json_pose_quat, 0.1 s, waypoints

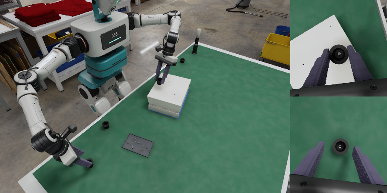R 452 -549 72, 6 34 -94, 98 -19 0, 64. L 453 47 164, -3 -34 -94, -99 13 -1, 40. Base. Camera 916 -694 840, -45 58 -68, 79 61 0
{"right": {"position": [0.452, -0.549, 0.072], "rotation": [0.113, -0.758, -0.628, -0.136], "gripper": 0.064}, "left": {"position": [0.453, 0.047, 0.164], "rotation": [0.127, 0.648, -0.741, 0.120], "gripper": 0.040}, "base": [0.000, 0.000, 0.000]}

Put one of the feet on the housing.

{"right": {"position": [0.452, -0.548, 0.072], "rotation": [0.116, -0.756, -0.629, -0.139]}, "left": {"position": [0.420, 0.177, 0.149], "rotation": [0.149, 0.523, -0.834, 0.094], "gripper": 0.001}}
